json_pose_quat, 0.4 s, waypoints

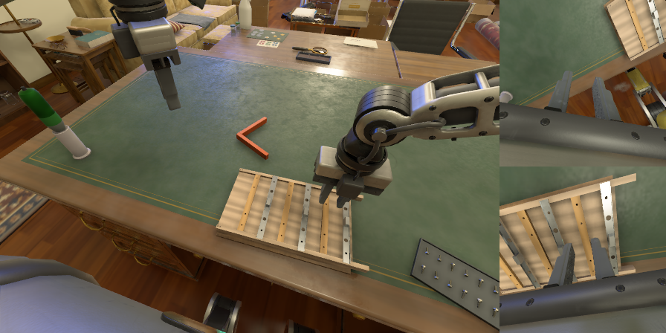R 378 -74 88, 1 1 -100, 2 -100 -1, 25. L 390 255 258, 0 0 -100, -71 -71 0, 30. Base. Head 17 50. Camera 114 23 461, 61 19 -77, 29 -96 0
{"right": {"position": [0.378, -0.074, 0.088], "rotation": [0.004, -1.000, -0.009, -0.005], "gripper": 0.025}, "left": {"position": [0.390, 0.255, 0.258], "rotation": [0.001, 0.924, -0.383, 0.001], "gripper": 0.030}, "base": [0.000, 0.000, 0.000], "head": [0.298, 0.872]}

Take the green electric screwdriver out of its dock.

{"right": {"position": [0.379, -0.075, 0.091], "rotation": [0.005, -1.000, -0.006, -0.004]}, "left": {"rotation": [0.003, 0.924, -0.383, 0.002]}, "head": [0.296, 0.872]}
